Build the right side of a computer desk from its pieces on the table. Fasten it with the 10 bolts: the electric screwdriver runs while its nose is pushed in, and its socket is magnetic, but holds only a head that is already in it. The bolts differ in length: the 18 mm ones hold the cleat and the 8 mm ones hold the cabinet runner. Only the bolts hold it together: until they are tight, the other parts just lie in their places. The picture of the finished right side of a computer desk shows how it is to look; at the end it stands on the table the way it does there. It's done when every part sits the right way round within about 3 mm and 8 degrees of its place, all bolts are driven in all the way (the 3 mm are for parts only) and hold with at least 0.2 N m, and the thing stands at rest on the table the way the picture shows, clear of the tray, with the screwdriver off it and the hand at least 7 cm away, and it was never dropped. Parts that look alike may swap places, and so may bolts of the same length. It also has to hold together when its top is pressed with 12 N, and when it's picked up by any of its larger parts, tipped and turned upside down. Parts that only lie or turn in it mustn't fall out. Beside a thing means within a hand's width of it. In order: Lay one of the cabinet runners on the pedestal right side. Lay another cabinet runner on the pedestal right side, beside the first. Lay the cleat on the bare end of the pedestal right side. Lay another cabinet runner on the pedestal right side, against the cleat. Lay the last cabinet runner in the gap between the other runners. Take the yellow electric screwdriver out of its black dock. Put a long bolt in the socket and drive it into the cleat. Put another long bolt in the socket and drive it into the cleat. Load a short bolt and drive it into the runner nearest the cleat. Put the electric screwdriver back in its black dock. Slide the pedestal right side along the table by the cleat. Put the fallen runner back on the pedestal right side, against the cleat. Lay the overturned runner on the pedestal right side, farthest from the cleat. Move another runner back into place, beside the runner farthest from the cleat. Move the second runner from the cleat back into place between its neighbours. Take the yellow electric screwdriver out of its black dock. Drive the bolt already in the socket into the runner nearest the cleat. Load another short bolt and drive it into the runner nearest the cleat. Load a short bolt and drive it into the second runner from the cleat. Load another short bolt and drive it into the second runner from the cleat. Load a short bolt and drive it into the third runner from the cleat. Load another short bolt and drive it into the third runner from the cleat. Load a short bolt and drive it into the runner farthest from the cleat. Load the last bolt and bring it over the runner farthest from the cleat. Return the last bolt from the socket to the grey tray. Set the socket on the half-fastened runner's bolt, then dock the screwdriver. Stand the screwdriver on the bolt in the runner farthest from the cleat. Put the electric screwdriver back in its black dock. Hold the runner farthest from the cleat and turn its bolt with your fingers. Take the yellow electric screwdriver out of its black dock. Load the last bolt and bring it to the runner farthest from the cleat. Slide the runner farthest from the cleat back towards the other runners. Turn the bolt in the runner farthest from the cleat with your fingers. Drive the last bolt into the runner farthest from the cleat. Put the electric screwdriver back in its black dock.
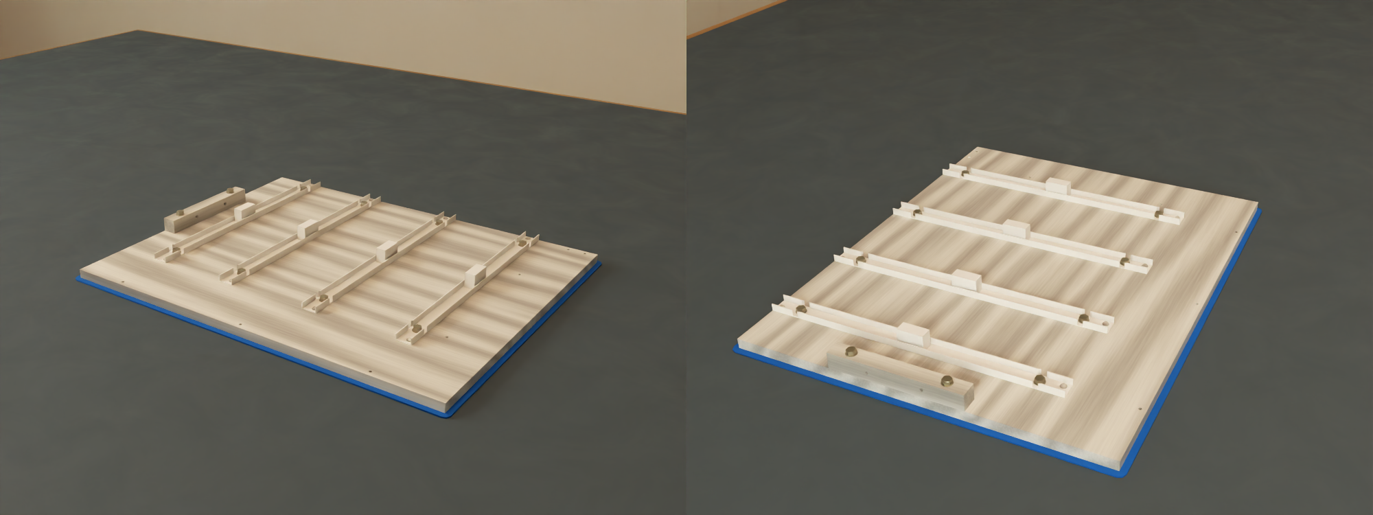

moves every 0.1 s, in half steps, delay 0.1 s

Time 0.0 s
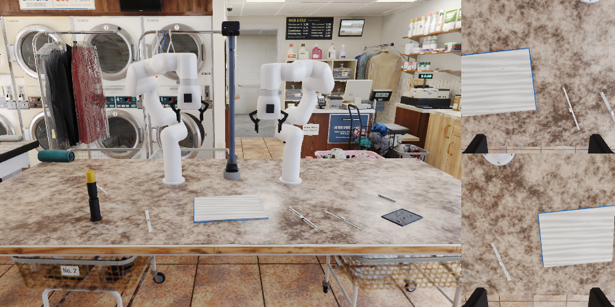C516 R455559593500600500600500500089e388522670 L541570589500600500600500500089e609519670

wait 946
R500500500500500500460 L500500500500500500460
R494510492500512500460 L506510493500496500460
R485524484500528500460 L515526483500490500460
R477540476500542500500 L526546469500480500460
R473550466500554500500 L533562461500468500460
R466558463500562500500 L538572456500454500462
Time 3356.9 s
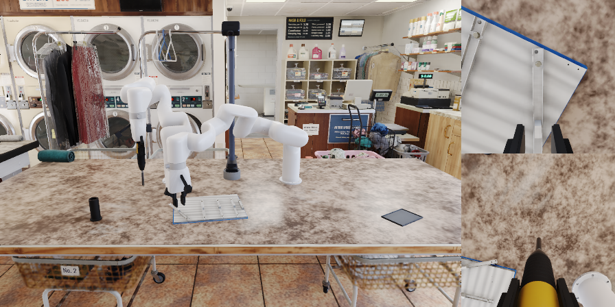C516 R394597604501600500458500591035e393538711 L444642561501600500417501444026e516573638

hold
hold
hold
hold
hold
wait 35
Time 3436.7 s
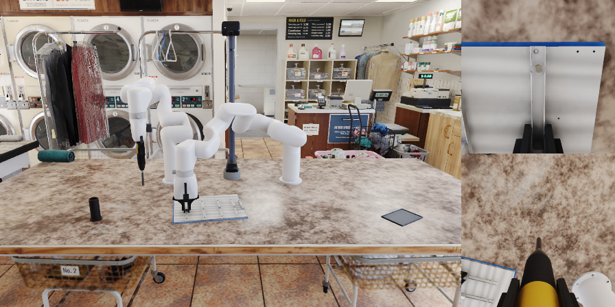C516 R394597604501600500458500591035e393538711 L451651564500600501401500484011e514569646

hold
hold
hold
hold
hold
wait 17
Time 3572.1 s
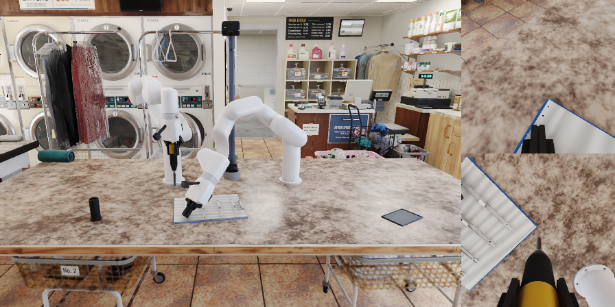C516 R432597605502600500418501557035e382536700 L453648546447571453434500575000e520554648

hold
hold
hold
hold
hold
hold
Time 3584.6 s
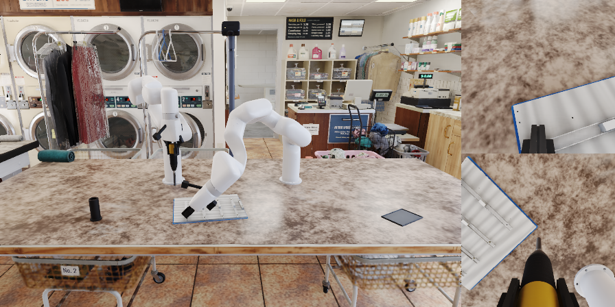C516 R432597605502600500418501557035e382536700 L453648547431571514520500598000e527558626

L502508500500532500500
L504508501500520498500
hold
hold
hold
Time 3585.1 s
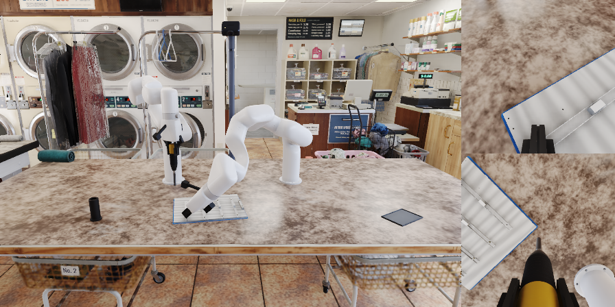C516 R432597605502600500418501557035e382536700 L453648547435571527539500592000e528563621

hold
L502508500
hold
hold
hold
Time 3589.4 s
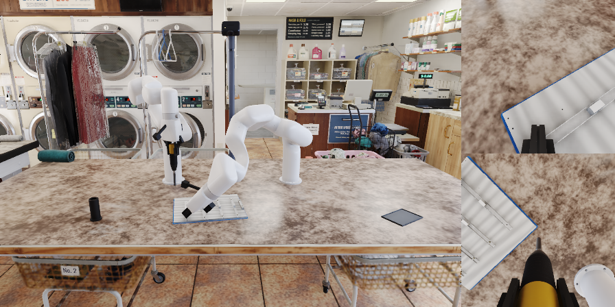C516 R432597605502600500418501557035e382536700 L453648547435571527539500592000e528563622

L500496498500500500510
L500494498500498500500
L499494498500488500500
L498496500500474500500
L498500501500466500500
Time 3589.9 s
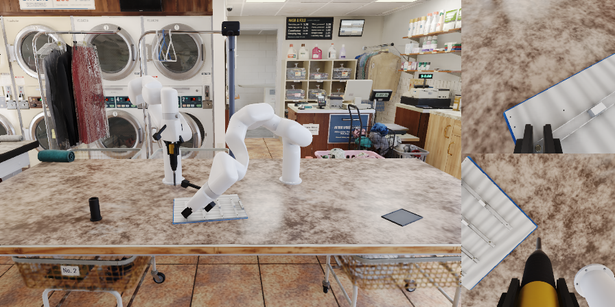C516 R432597605502600500418501557035e382536700 L453647547434571523533500594010e528561623

L498498500500462502500
L500500498500462500500
L500500500498462500500e497472536
L498500501498464500500
L500500500500462500500
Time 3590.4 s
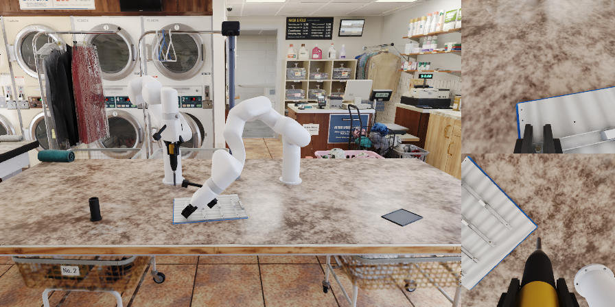C516 R432597605502600500418501557035e382536700 L453647547429571496495500600010e526552635

L500500500500462500500
L500500498499464498500
L498500500499464498500
L498500500500462500500
L498502500500462500500e490502522
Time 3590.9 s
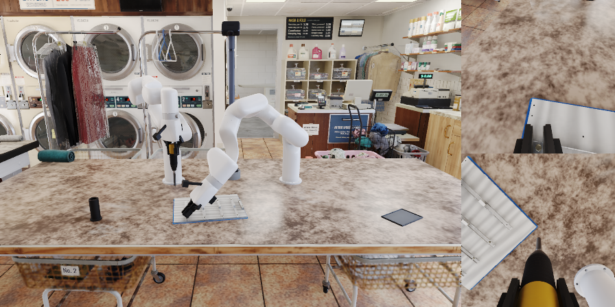C516 R432597605502600500418501557035e382536700 L453647546434571475464500593010e524551642

L500502500498462500500
L498498501498464500500
L498500501500464500500
L498500500500474500500
hold
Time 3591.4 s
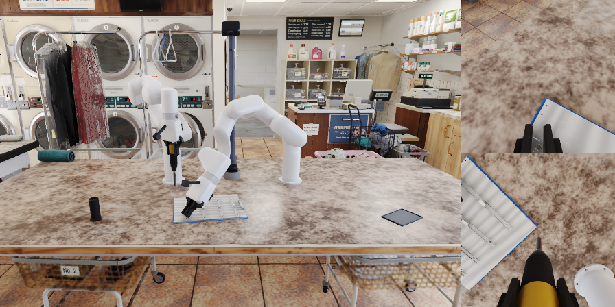C516 R432597605502600500418501557035e382536700 L453647547447571454435499576010e521553649

L499500498
hold
hold
hold
hold
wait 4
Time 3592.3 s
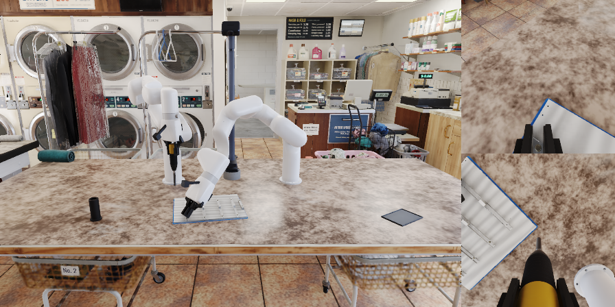C516 R432597605502600500418501557035e382536700 L453647546447571454434500575010e520554649

hold
hold
hold
hold
hold
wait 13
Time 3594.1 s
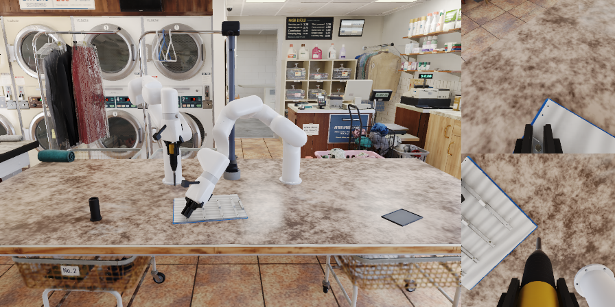C516 R432597605502600500418501557035e382536700 L453647546447571454434500575010e520553649

hold
hold
hold
hold
hold
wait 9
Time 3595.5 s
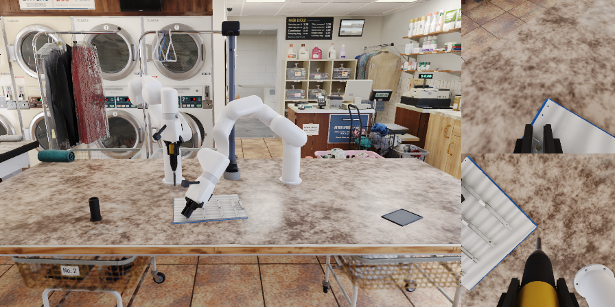C516 R432597605502600500418501557035e382536700 L453647546447571454434500575010e520553649

hold
hold
hold
hold
hold
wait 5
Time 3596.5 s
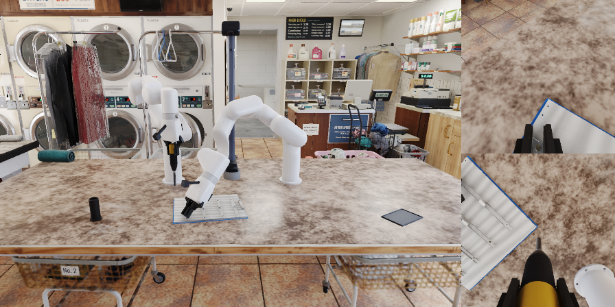C516 R432597605502600500418501557035e382536700 L453647546447571454434500575010e520553649

hold
hold
hold
hold
hold
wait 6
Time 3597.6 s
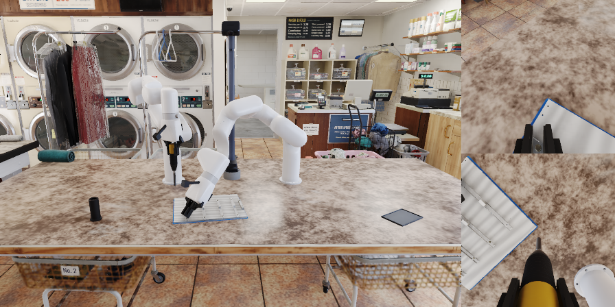C516 R432597605502600500418501557035e382536700 L453647546447571454434500575010e520553649

hold
hold
hold
hold
hold
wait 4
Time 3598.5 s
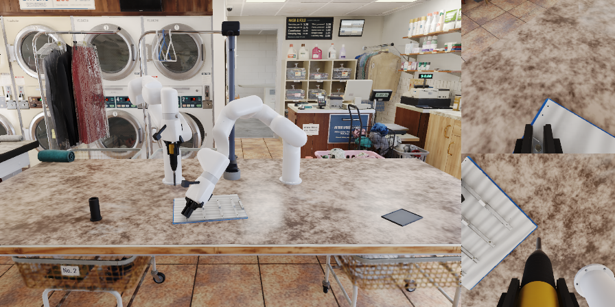C516 R432597605502600500418501557035e382536700 L453647546447571454434500575010e520553649

hold
hold
hold
hold
hold
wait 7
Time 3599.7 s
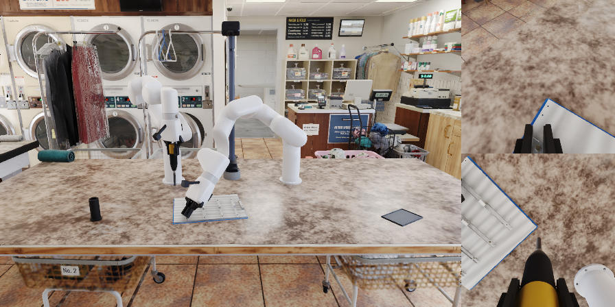C516 R432597605502600500418501557035e382536700 L453647546447571454434500575010e520553649

hold
L500500500500500500490
hold
L500500500500498500500
L500502500
L498504500500498500500
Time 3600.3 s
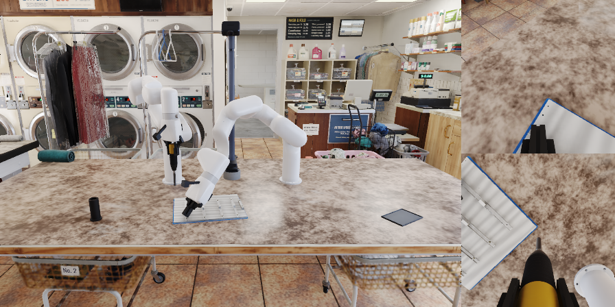C516 R432597605502600500418501557035e382536700 L453647546447571453434500575000e520554649

L500504500
L500504500
L500506500
L502508500500502500500
L502508500500514500500e504496491
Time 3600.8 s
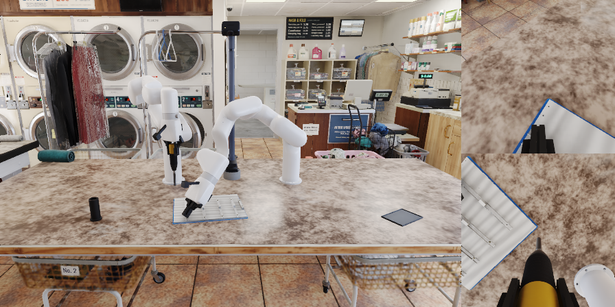C516 R432597605502600500418501557035e382536700 L453648546448571453433500574000e520554649

L501508502500526500500
L501508502500532498500
L501508502500534498500
L501508502500534500500e511494472
L501508502500536500500
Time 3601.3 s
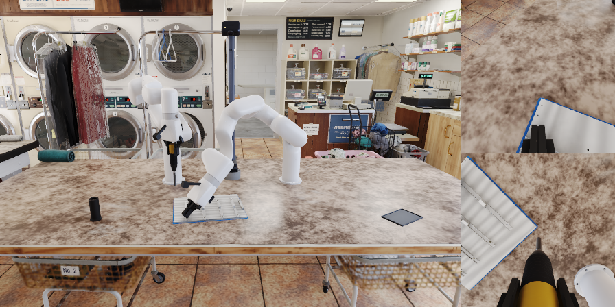C516 R432597605502600500418501557035e382536700 L453648546439571465451501587000e522552646

L501508502500536498500
L501508502502534499500
L501508502502534500500
L501508502500534500500
L501508502500534500500
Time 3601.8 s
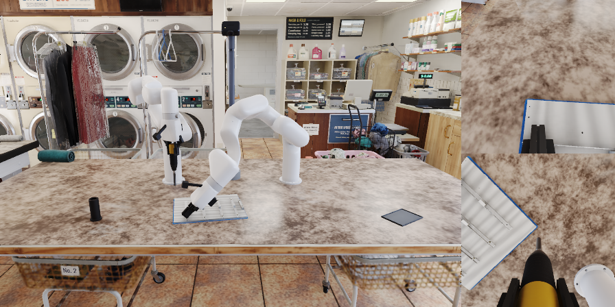C516 R432597605502600500418501557035e382536700 L453648546430571487481500598000e524552639

L501508502500536498500
L501508502500536498500e510520461
L501508502502534500500
L502508500502534500500
L502508500500534500500
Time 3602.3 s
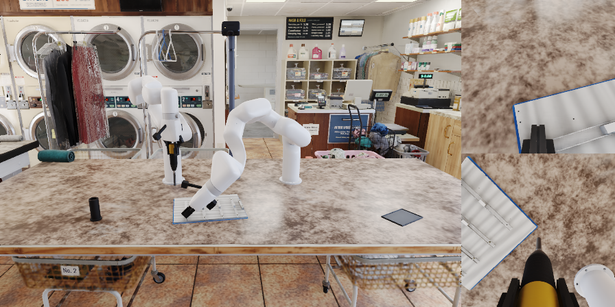C516 R432597605502600500418501557035e382536700 L453648547430571509513500599000e526556630

L502508500500534500500
L504508501500532498500
L504508501500520498500
L504506501
L504504501
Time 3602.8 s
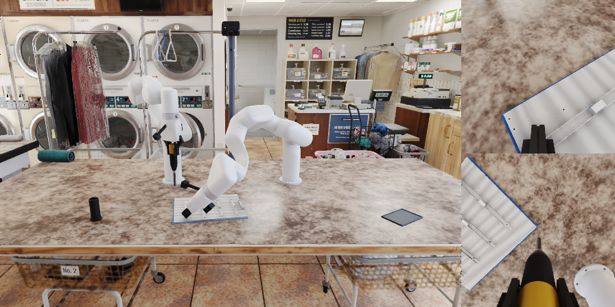C516 R432597605502600500418501557035e382536700 L453648547435571528540501592000e528564621

L502500500
hold
L500498500500500500514
L500496500500500500504
L500494500500498500500
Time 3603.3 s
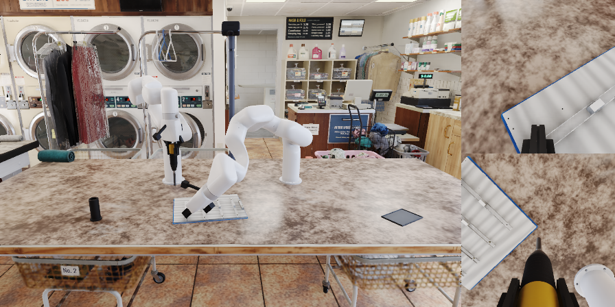C516 R432597605502600500418501557035e382536700 L453648547435571528540500592000e528564621

L500496500500486500500
L500498500500474500500
L500500500500468500500
L500500498500466500500
L500500500500464500500
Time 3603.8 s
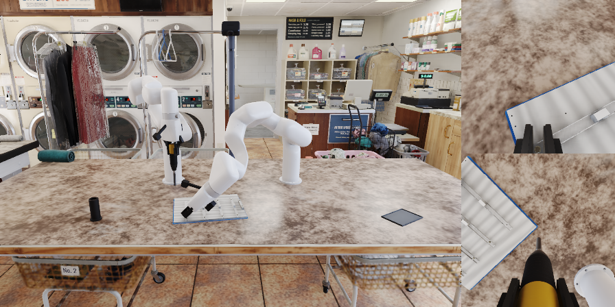C516 R432597605502600500418501557035e382536700 L453647547432571518525500597010e527559627

L500500502500466500500e496474534
L498500500498466500500
L500502500498466500500
L497500503500466500500
L500498498500466500500
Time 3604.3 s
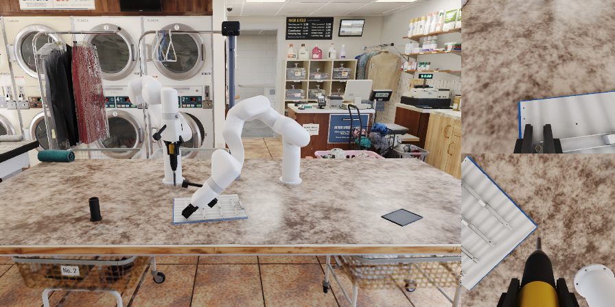C516 R432597605502600500418501557035e382536700 L453647547429571495493500600010e525553636

L498500500500466498500e496492526
L498502500499466498500
L498500500498466500500
L500502500500466500500
L500500500500466500500
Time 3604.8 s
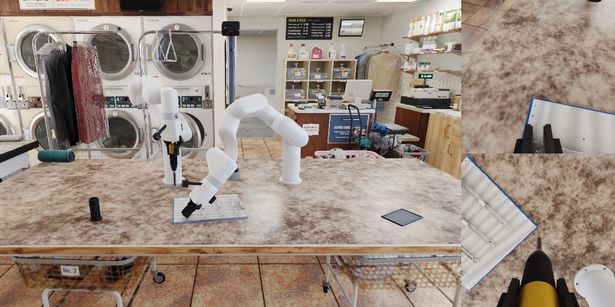C516 R432597605502600500418501557035e382536700 L453647546435571473461500592010e523551643

L498500501498468500500
L498500501498468500500e489510518
L498500500500468500500
L498500500500480500500
hold
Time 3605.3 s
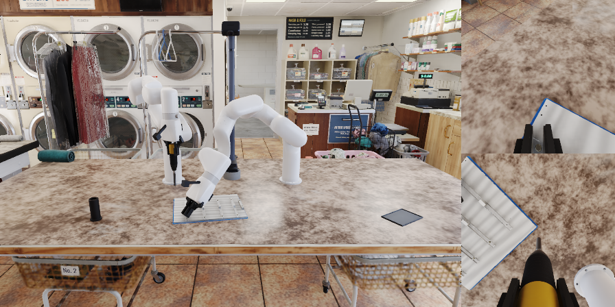C516 R432597605502600500418501557035e382536700 L453647546446571454435500576010e521553649

L500498498498498500500
hold
hold
hold
L500500500
hold
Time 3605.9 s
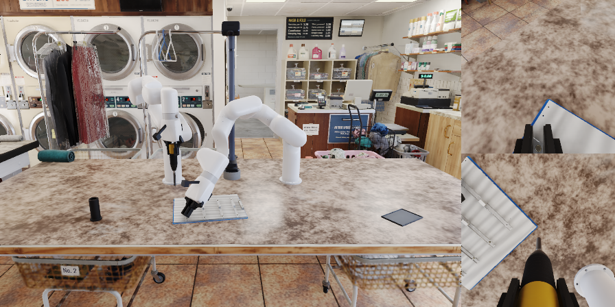C516 R432597605502600500418501557035e382536700 L453647546448571452433500574010e520554649

hold
L500500500500500500490
L500502500
hold
L500502500
L500502500
L500504500
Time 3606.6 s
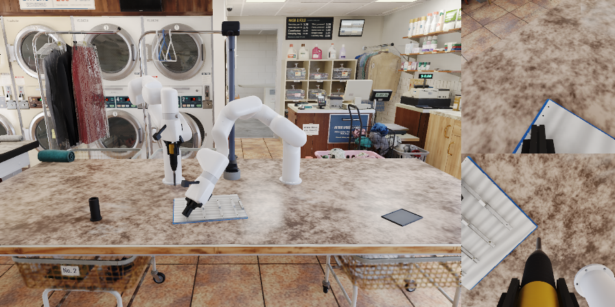C516 R432597605502600500418501557035e382536700 L453647546448571452433500574000e520554649

L500506500
L500506500
L502506500
L502508500500510500500
L502508500500524498500
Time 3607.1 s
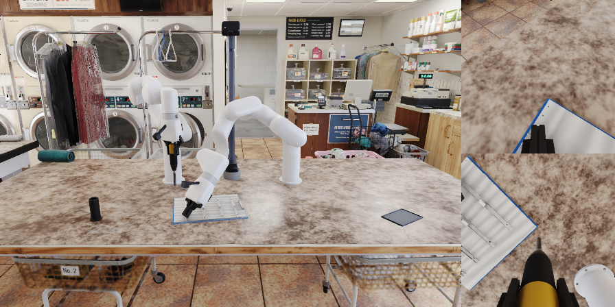C516 R432597605502600500418501557035e382536700 L453648546447570452433500575000e519555649

L502508500502532499500e512488478
L502508500502534499500
L502508500500534500500
L502508500500534500500
L502508500500534500500
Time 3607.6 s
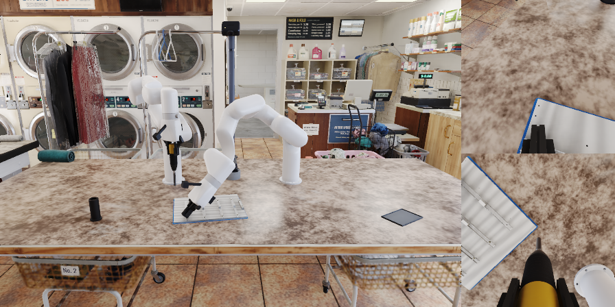C516 R432597605502600500418501557035e382536700 L453648546436570470458501591000e522552645

L502508500500534498500e510502468
L504508501502534499500
L503508503502534500500
L503508503500536500500
L503508503500534498500
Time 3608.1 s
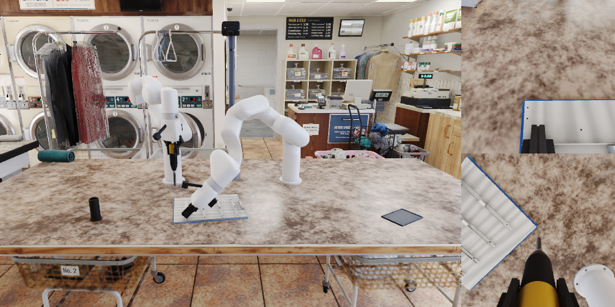C516 R432597605502600500418501557035e382536700 L453648546429570491488501599000e524553638

L503508503500534498500
L503508503500534500500
L504508501502534500500
L504508501502534499500
L504508501500536498500
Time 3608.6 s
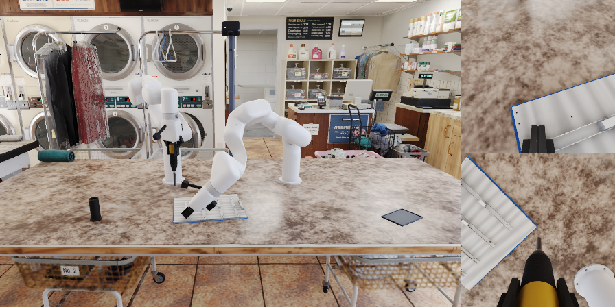C516 R432597605502600500418501557035e382536700 L453648546430570514520501598000e526558629

L502508500500534500500
L504508501500524500500
L504508501500510498500
L502506500
L502502500
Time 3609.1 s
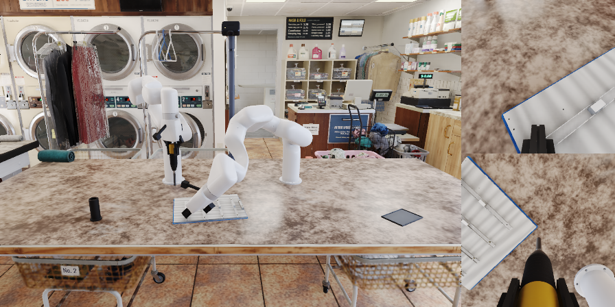C516 R432597605502600500418501557035e382536700 L453648547435571528540500592000e527564622

L502500500
L502498500500500500514
L500496502500500500510
hold
L498494501500492500500
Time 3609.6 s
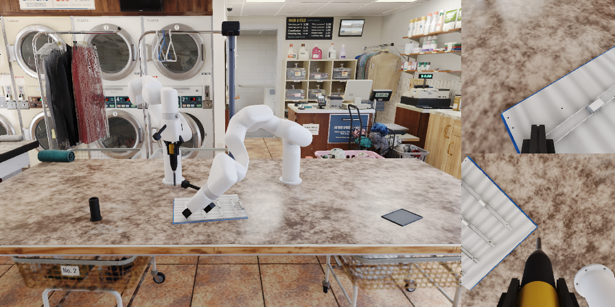C516 R432597605502600500418501557035e382536700 L453648547435571528540500592001e528564622

L500498498500478500500
L498498500500470502500e497466530
L500502500500466500500
L500500500500466500500
L498500501500466500500
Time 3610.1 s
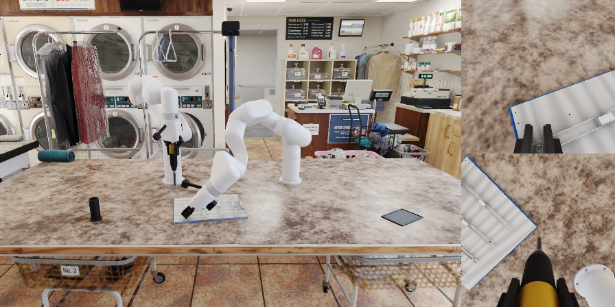C516 R432597605502600500418501557035e382536700 L453647547430571513518500598010e527558628

L502500499498466500500
L500500500498466500500
L498500500500466500500
L500502500500466498500
L500500500500466498500e495488528
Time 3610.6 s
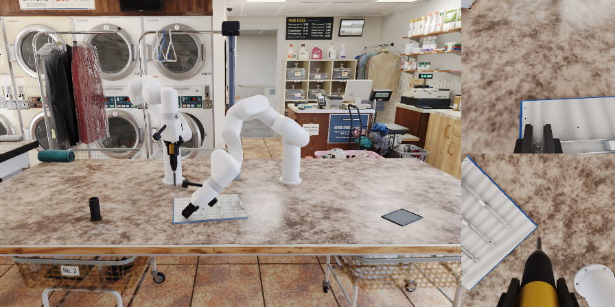C516 R432597605502600500418501557035e382536700 L453647546430571490485500599010e524553637

L498498501500468500500
L500500498498466500500
L498500501498466500500
L498498501500466500500
L500502498500466500500
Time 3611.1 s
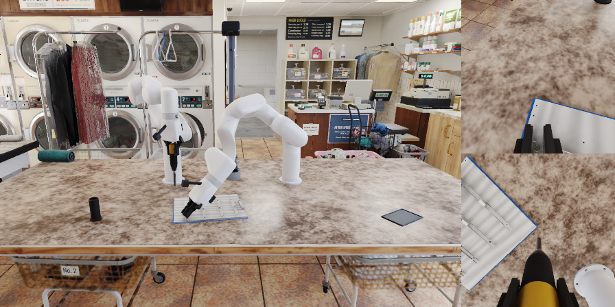C516 R432597605502600500418501557035e382536700 L453647546438571467453500588010e522552646

L498500500498466500500e489510518
L496500501498466500500
L498498500500474500500
hold
L498500500
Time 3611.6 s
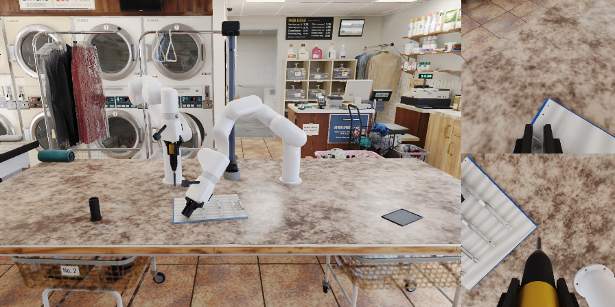C516 R432597605502600500418501557035e382536700 L453647546448571453433500574010e520554650

hold
hold
hold
hold
hold
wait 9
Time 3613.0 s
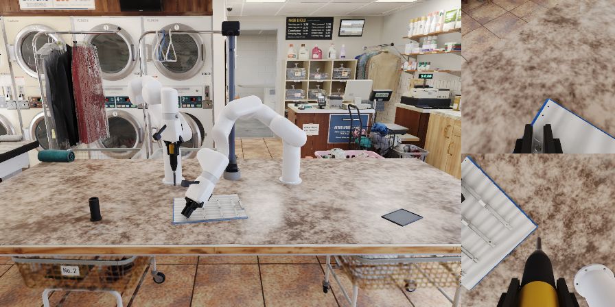C516 R432597605502600500418501557035e382536700 L453647546448571453433500574010e520554650

hold
hold
hold
hold
hold
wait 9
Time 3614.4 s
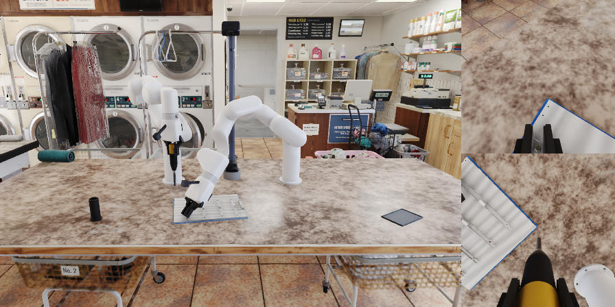C516 R432597605502600500418501557035e382536700 L453647546448571453433500574010e520554650

hold
hold
hold
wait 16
L500500500500500500490
hold
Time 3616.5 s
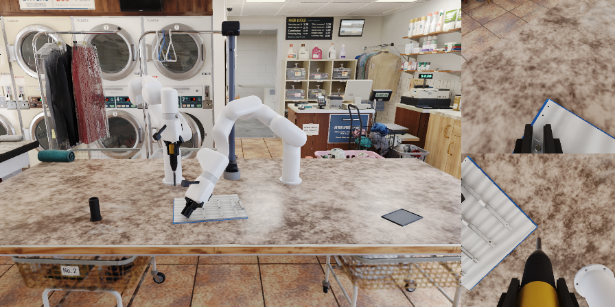C516 R432597605502600500418501557035e382536700 L453647546448571453433500574010e520554650

L500502500
hold
hold
hold
L500502500
